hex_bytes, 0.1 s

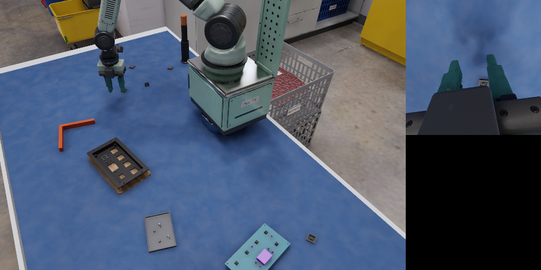R -354 758 1074, 0 100 0, -100 0 3, 39. Camera 1602, 0 69 72, 100 0 0

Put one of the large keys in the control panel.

70E82084B7FF7F6889969
